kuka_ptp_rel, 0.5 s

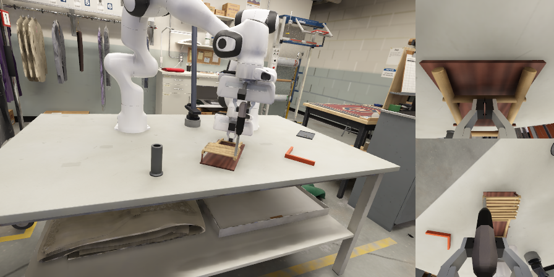R joints 5 24 31 102 -13 58 -102, 598 -12 247, -2 0 -100, -61 -79 1, 27. L joints 46 21 -2 161 2 -15 4, 355 92 36, 19 -15 -97, 61 79 0, 2. Camera 1292 -425 406, -87 36 -33, 35 93 10

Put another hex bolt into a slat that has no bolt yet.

R: PTP_REL {A1 -0.13, A2 -0.82, A3 0.31, A4 -0.77, A5 0.53, A6 1.47, A7 -0.26}
R: GRIP(0.0)
L: GRIP(6.0)
